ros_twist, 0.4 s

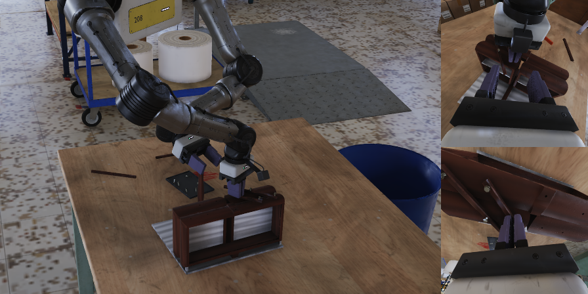R 462 -110 179, 0 0 -100, -5 -100 0, 5. L 360 -97 228, 92 -13 -36, -13 -99 0, 54. Base. Camera 1321 -1506 1174, -49 74 -46, 83 56 2

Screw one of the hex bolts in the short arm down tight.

right_twist: {linear: {x: -0.002, y: 0.000, z: 0.000}, angular: {x: 0.00, y: 0.00, z: -0.14}}
right_gripper: {position: 0.000}
left_twist: {linear: {x: -0.001, y: -0.001, z: 0.000}, angular: {x: 0.00, y: 0.00, z: 0.00}}
left_gripper: {position: 0.054}
cmd_vel: {linear: {x: 0.000, y: 0.000}, angular: {z: 0.000}}
